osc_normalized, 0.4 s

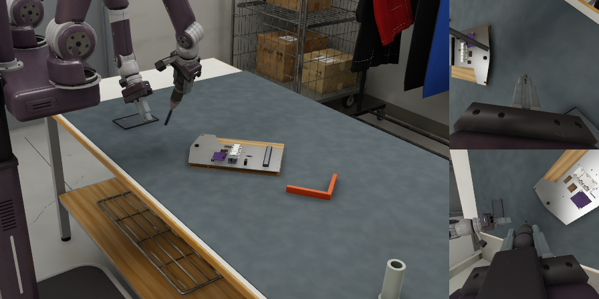R 436 -108 252, 19 48 -85, 19 -87 -45, 36. L 407 82 76, 6 -55 -83, -53 69 -50, 2. Base. Camera -430 -1482 845, 54 71 -45, 80 -59 2

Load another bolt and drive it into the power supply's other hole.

[0.000, 0.000, 0.000, 0.000, 0.000, 0.000, 0.44, 0.002, -0.156, 0.009, -0.212, 0.429, 0.570, 1.00, 0.000, 0.000, 0.000]
